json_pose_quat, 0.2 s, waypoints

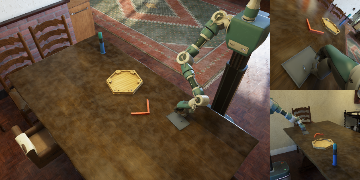R 529 -46 796, 10 2 -99, 21 -98 0, 5, tips 18 33 107, 18 61 108, 7 44 74, -10 40 66, -22 40 59. Base. Camera 1360 421 2011, -46 -52 -72, -73 68 -2
{"arm": {"position": [0.529, -0.046, 0.796], "rotation": [0.003, -0.993, -0.105, -0.051], "gripper": 0.005, "thumb": [0.018, 0.033, 0.107], "index": [0.018, 0.061, 0.108], "middle": [0.007, 0.044, 0.074], "ring": [-0.010, 0.040, 0.066], "little": [-0.022, 0.040, 0.059]}, "base": [0.000, 0.000, 0.000]}

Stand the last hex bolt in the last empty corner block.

{"arm": {"position": [0.513, -0.030, 0.777], "rotation": [0.002, -0.995, -0.079, -0.057], "thumb": [0.017, 0.033, 0.106]}}
